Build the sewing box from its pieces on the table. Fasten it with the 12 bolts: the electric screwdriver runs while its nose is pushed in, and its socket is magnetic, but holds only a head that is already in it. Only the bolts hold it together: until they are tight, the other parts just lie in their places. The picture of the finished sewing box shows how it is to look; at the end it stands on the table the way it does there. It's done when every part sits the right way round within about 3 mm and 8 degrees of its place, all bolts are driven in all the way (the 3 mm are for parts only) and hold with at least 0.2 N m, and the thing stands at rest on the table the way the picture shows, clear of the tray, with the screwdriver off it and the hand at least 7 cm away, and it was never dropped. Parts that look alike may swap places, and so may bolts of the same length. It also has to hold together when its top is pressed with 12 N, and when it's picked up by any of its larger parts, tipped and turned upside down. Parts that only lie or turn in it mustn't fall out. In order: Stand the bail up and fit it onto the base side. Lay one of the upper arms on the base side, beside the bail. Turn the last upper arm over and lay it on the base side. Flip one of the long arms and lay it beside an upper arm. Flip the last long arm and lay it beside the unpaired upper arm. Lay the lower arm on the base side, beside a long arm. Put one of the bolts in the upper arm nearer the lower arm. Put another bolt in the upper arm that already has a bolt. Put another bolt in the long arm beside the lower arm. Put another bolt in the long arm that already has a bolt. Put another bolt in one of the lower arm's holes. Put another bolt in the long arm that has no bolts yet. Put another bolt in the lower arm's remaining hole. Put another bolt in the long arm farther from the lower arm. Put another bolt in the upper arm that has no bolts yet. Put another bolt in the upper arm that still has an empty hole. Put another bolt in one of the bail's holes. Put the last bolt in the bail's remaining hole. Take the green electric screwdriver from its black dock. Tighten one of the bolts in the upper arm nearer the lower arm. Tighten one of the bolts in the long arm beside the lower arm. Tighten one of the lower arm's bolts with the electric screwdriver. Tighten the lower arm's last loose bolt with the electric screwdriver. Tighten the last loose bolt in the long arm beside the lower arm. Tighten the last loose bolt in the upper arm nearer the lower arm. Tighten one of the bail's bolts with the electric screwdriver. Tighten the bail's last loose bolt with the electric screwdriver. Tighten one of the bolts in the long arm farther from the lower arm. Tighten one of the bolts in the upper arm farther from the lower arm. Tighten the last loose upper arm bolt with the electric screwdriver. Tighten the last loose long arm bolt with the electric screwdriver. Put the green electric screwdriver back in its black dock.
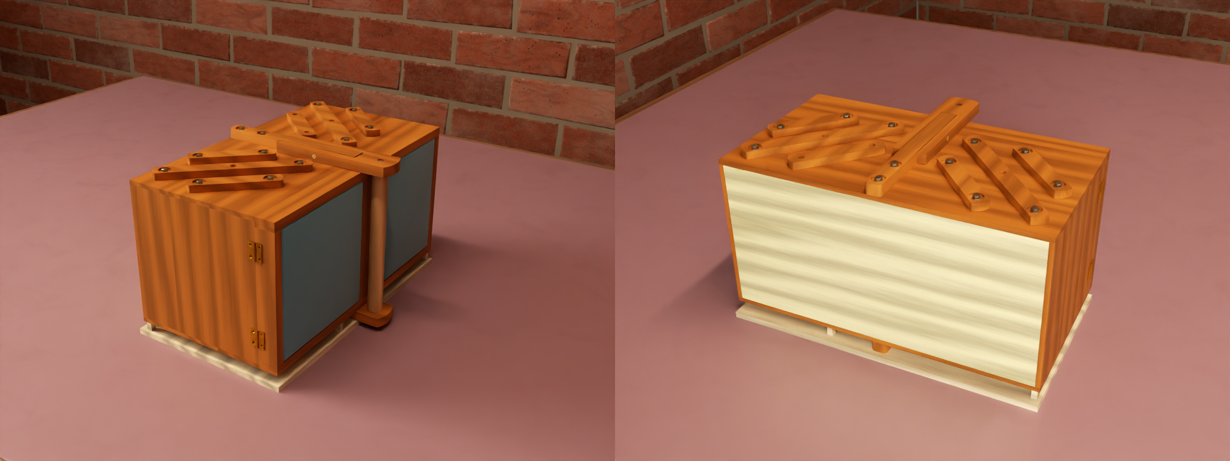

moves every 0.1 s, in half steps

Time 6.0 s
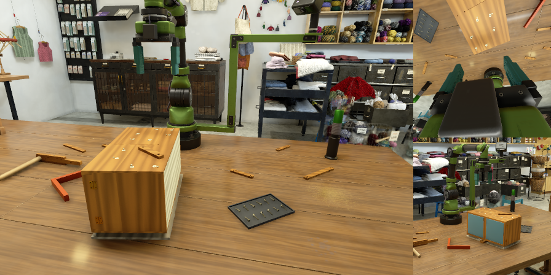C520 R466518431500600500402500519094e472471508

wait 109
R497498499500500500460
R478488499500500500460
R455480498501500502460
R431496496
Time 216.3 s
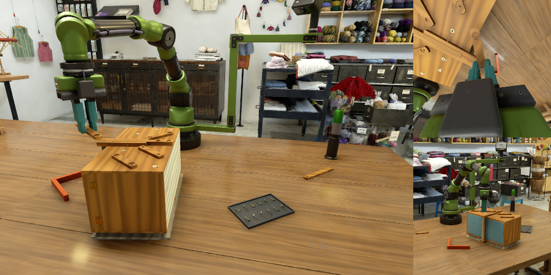C520 R431549395501600500428500431015e465491464

R593494453500488500500
R590498455500494500500
R587506459
R581516465
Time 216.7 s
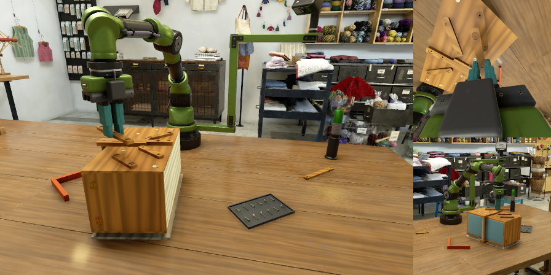C520 R451549385500600500432500427015e471495460

R567524473
R551530480
R532532488
R515528494
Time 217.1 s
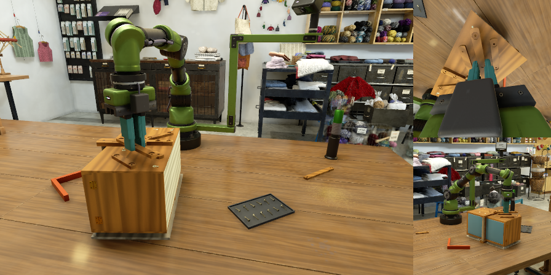C520 R462555380500600500432500427015e475499457

R505516497
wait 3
R498500501
hold
hold
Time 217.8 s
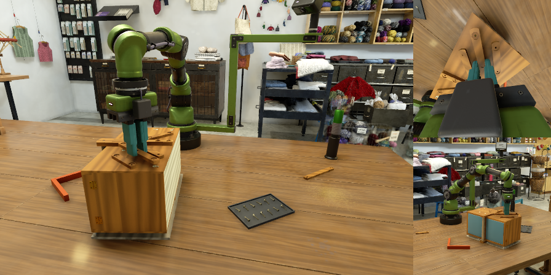C520 R462557380500600500432500427015e476499457

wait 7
R500504500
R500508500
R501512502
R501512502
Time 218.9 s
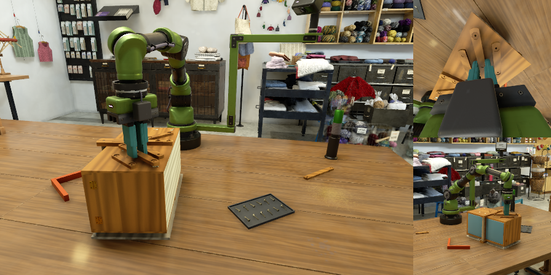C520 R463558380500600500432501427015e476499457

R500508500
R500504500
R500504500
hold
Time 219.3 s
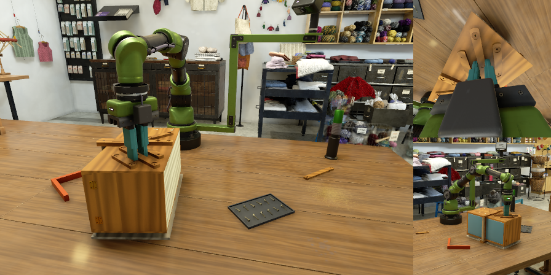C520 R463559380501600500432500427015e476499457

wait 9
R500500500
R500500500500500500514
R500500500500500500509
hold
hold
hold
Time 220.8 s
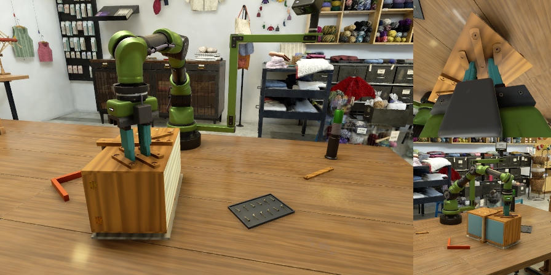C520 R463559380501600500432500427025e476499457

hold
hold
hold
R500492500
R500478500
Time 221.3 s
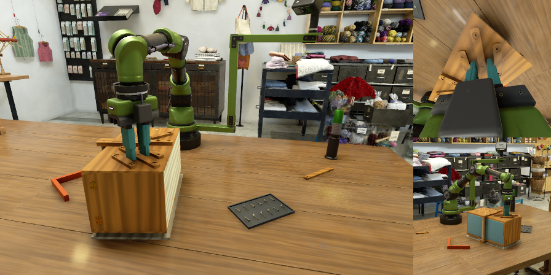C520 R463558380501600500432501427024e476499457

R498468501
R498468501
R500476500
hold
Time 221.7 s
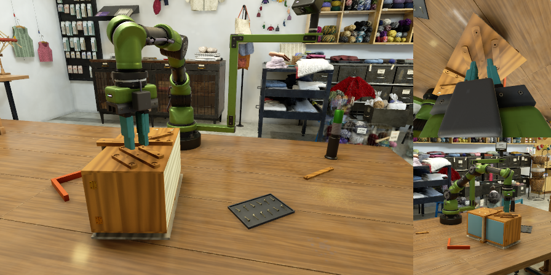C520 R463553380501600500432500427024e475498457

R500498500
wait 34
R503498501500500500526
R519484501499504498500
R540468505497512495500
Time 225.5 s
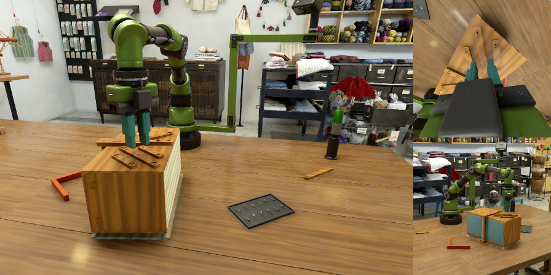C520 R463552380501600500431501427024e476498457

R570470508496526486500
R592486511497538479500
R606500515499542478500
R608508518503542477500e539478528
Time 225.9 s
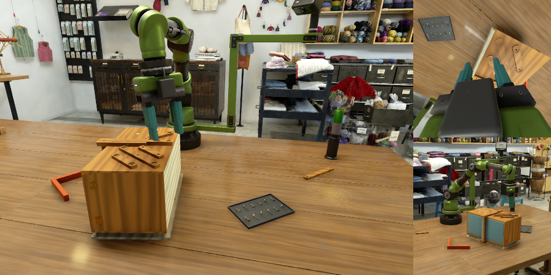C520 R482547383513599496416509447050e481493463

R605512522508540477500
R602514524509538476500
R602516529512536477500
R602518533515536478500
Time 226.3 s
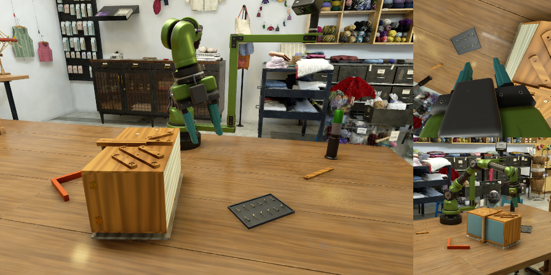C520 R502550387527596496408525470050e488490468

R602522536517534478500
R602522536518532480500
R599524540522532483500
R594526543524532481500
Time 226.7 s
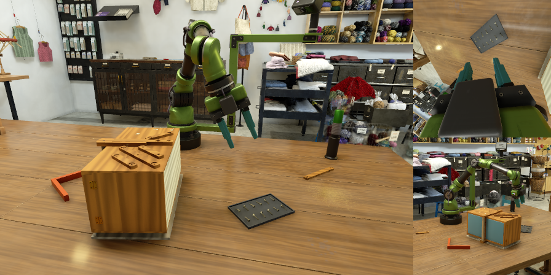C520 R527555396542591501409542502050e494488471

R592528546527530482500
R591530549529528483500e532508507
R589530550533528485500
R587530551534526487500
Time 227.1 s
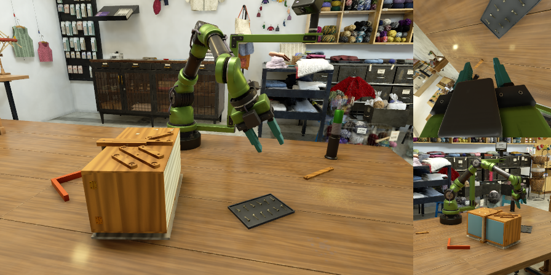C520 R544561405553584508417549528050e500490473

R587532554537526488500
R583536556538524490500
R580538558541524490500
R578540559543522494500
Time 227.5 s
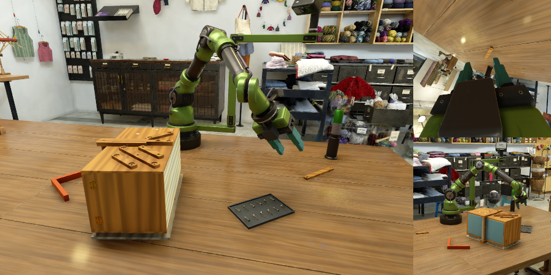C520 R565570419563575521431542559050e506493473

R575542561545522497500
R571544563547520498500e526532485
R565548560549518501500
R558550552549516504500
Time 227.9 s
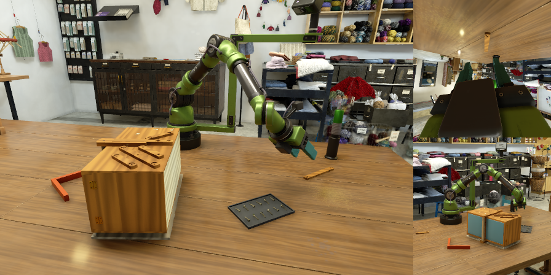C520 R580579432568564536442517580050e513500470

R542552540537512504500e518542476
R527548526522508501500
R513530511509504499500
R505510504
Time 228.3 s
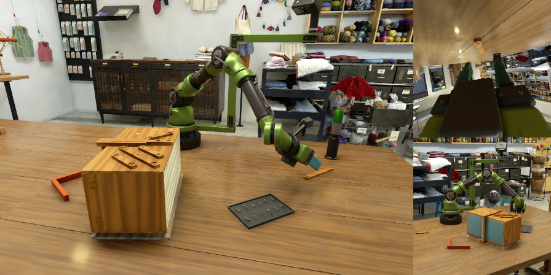C520 R587589438570557543447500585050e516508466

hold
hold
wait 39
R500500500500500500497
R500502500500500500496
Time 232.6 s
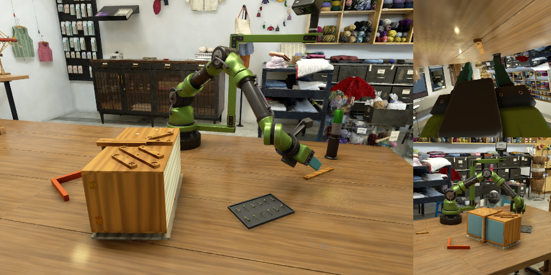C520 R587589438570557543447500585050e516508466

R500506500500500500508
R500510500
R499514498
R499524498500500500497
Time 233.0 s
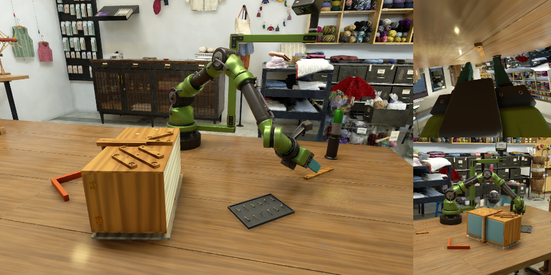C520 R587591438570557543447500585048e517509465

R501532497
R499530498
R500522500
R500516500500500500497
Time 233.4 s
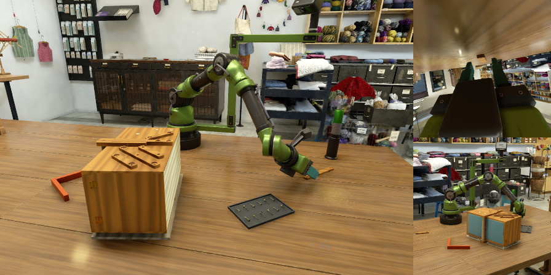C520 R587597438570557543447500585040e517513463

R500512500
R500510500500500500497
R500508500
R500504500500500500497
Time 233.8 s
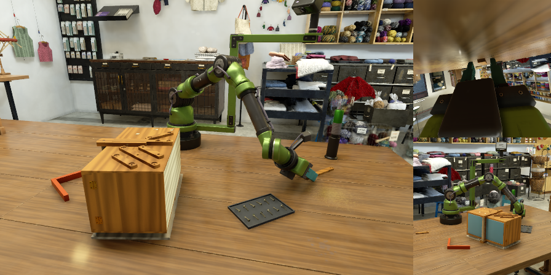C520 R586599437570557543447500585034e518514463

R500500500
R500498500500500500497
hold
R500500500500500500497
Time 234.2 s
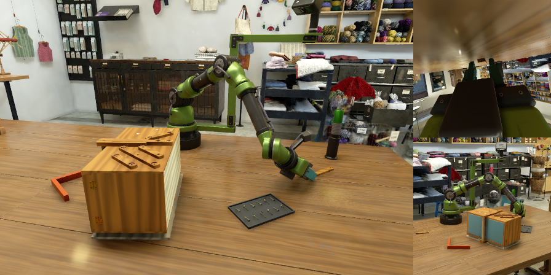C520 R586599437570557543447500585028e518514463

hold
R500500500500500500497
hold
R500500500500500500497
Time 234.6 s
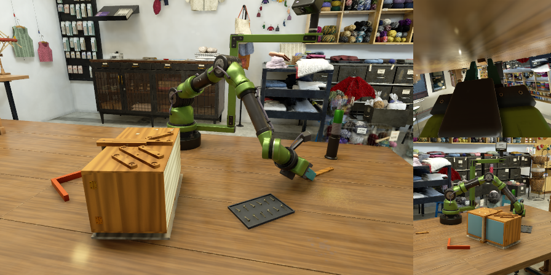C520 R586599437570557543447500585022e518514463

hold
R500500500500500500497
hold
R500500500500500500497
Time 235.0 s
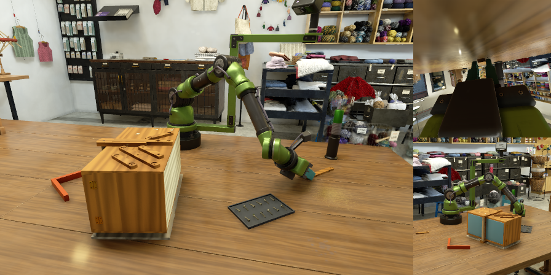C520 R586599437570557543447500585016e518514463

hold
R500500500500500500497
hold
hold
R500500500500500500496
R500500500500500500508
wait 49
R497486499
R492456498
R479432491495498507500
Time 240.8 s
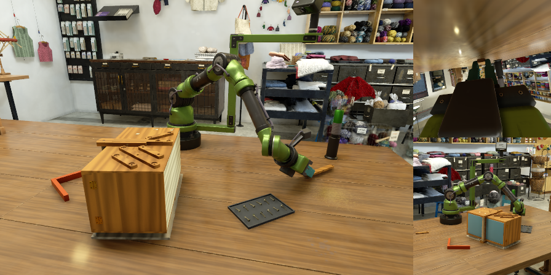C520 R586597437570557543447500585016e517511464

R458422483485492522500
R440424477477486536500e479436540
R423432471471486542500
R411442466468486544500e468446532
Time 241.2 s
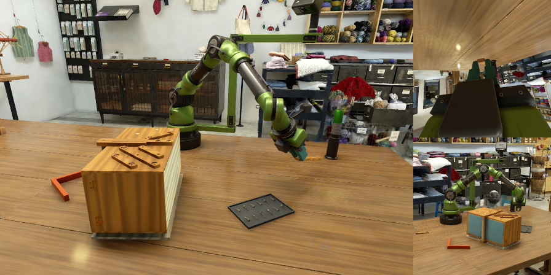C520 R574579433551577537441501581016e512498472

R406450465466484545500e465454527
R402458462463484544500
R400466463463484544500e475464533
R397470462462484543500
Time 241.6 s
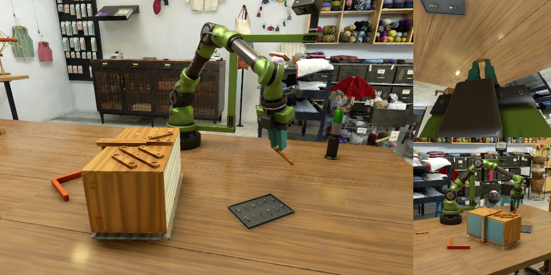C520 R553569425520596518432500573016e506489479

R396474461461484541500e468466532
R397478462460484539500e463466533
R397480462458484538500e464468534
R399482466457484537500e464470537
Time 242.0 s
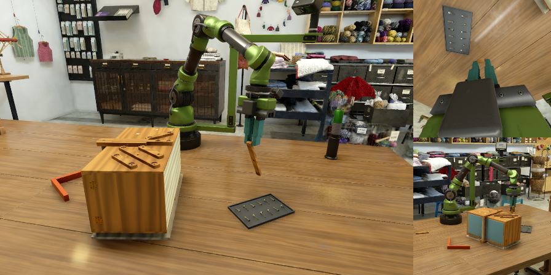C520 R531564417491599489424501565016e498481486

R400486468457486537500
R406490469456486535500e472478535
R413494474456486532500
R422498478460488528500e476486523
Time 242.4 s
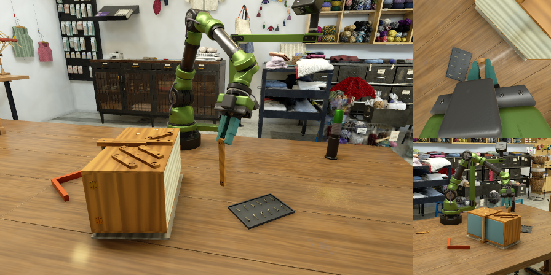C520 R511562411470585456417500556016e492476494

R436504482465488523500
R444506484470490520500
R456510488475490517500e497498502
R463512492478494513500
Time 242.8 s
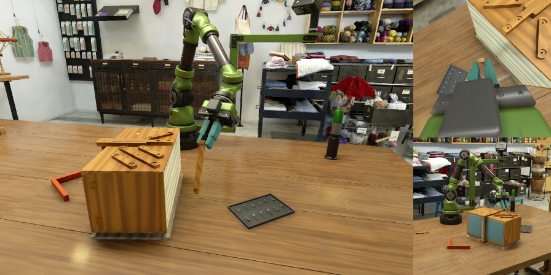C520 R498563407463568436413500550016e490475496

R471512494481494511500
R481514495488496507500
R485522497495498503500
R486522499
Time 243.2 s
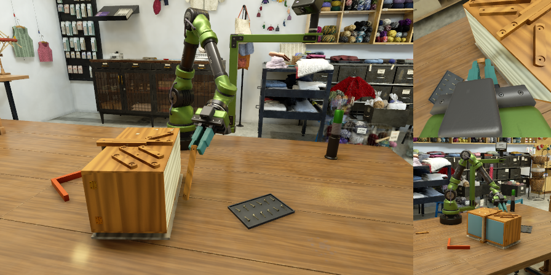C520 R494566406462559429412500547016e491476494

R493512500
hold
hold
hold
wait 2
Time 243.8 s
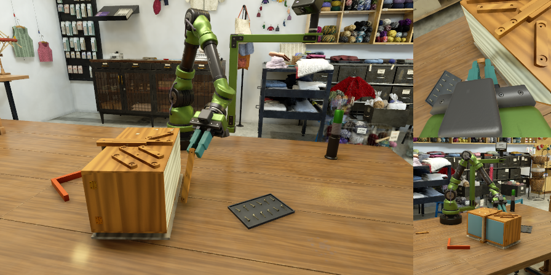C520 R493568406462559429412500547016e492476493

R503502510
R513506527498500501500
R522510543e495496507
R524510546
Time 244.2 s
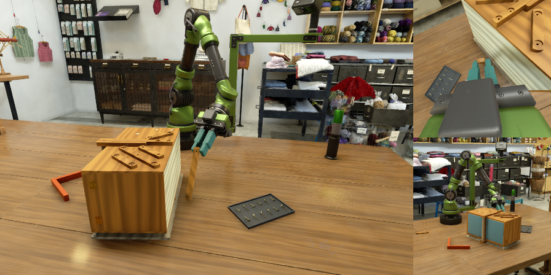C520 R496570413462558428412500547016e492476495

R523510544
R524514546e500498504
R524516546503500498500
R523518547507500496500
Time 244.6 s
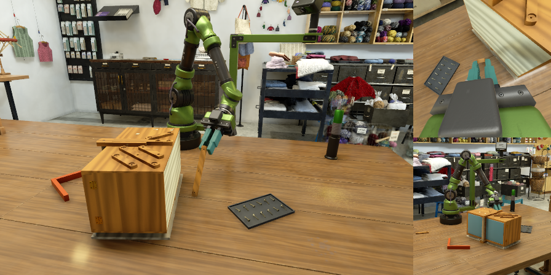C520 R501573423462560429412500547016e491476496

R525524548514500492500
R526528549522500487500
R526528545529500486500
R520524535527500487500
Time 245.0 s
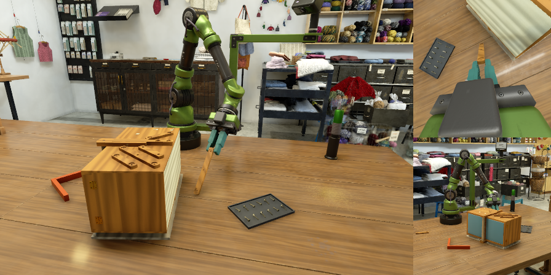C520 R506578433468573440412500547016e490475498

R515520526525500488500
R511518523524500486500
R511520523526500485500
R511522523527500487500
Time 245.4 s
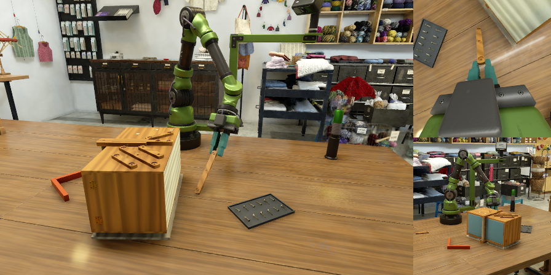C520 R509582437475584453412500547016e487474499

R512522521527500487500
R511522519526500485500
R510522517526500485500
R509524516524500486500
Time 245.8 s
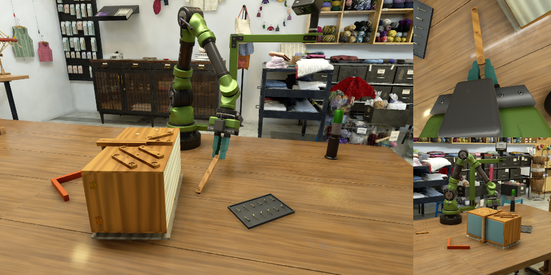C520 R511587442486595472412500547016e486474497

R508524514524500486500
R508524514525500488500
R508528514525500488500
R508536514524500486500
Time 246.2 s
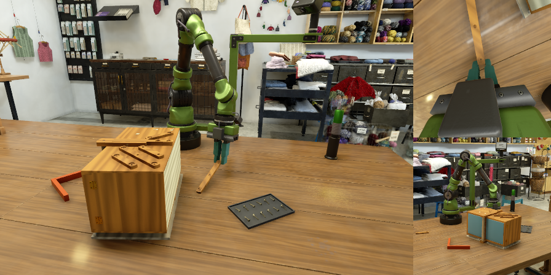C520 R513593445495599490412500547016e485476490

R507540512521500488500
R503538510514500492500
R501532506507500496500
R499524503
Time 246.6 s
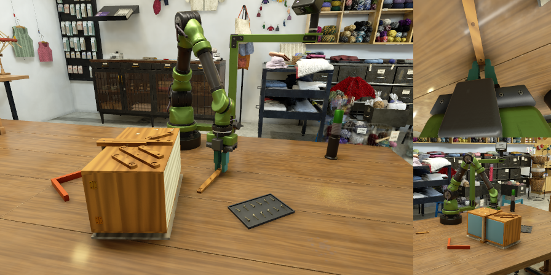C520 R514601446500600499412501547016e484480482

R498514501
R500506500
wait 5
R500500500500500500515
hold
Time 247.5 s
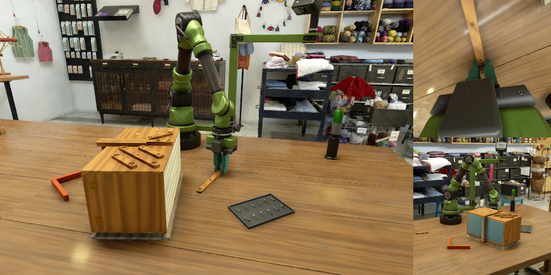C520 R514602446500600499412501547016e485481480

hold
hold
hold
hold
R499500498
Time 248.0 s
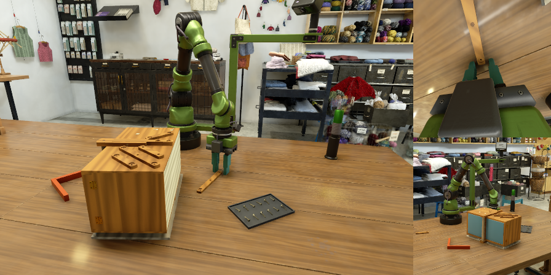C520 R514602446500600499412501547031e485481480

R492496486
R484490472
R479486459
R476486454
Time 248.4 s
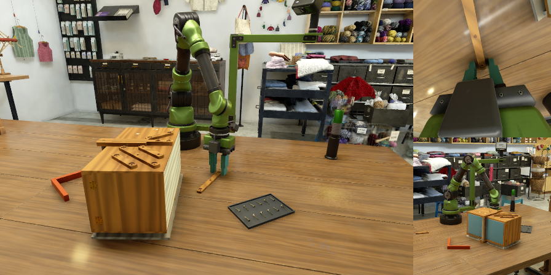C520 R512600442500600499412501547031e483481479

R474486451
R474484451
R479486459
R485492470
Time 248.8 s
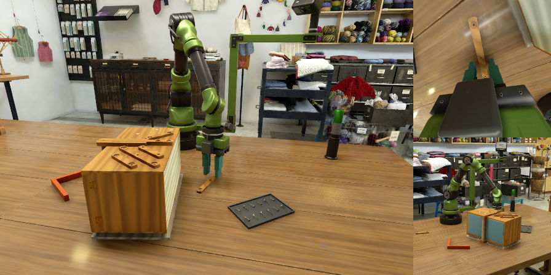C520 R506597432500600499412501547031e480482477

R492496482
hold
R499500498500500500500
R500500500
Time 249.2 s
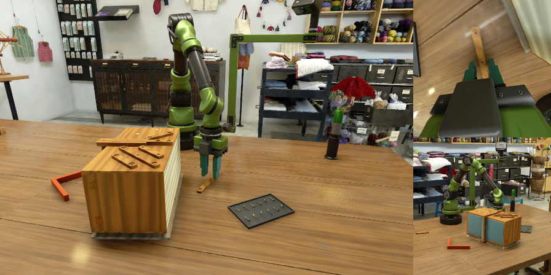C520 R504597429500600499412501547031e479482476

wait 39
R500500500500500500497
R500506500
R500512500500500500507
R500516500
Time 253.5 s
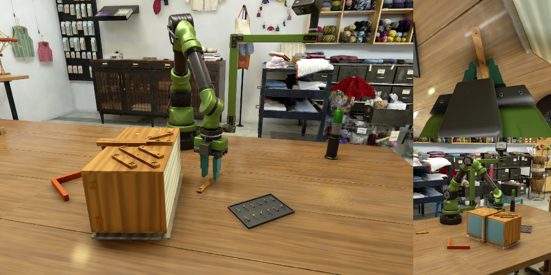C520 R505598429500600499412501547031e479483475

R500518500
R500516500503500501500
R499512498
R499508498
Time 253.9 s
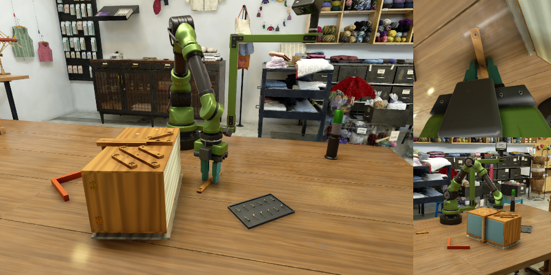C520 R504601429500600500412500547028e480485472

R500506500
hold
hold
R500500500500500500473
hold
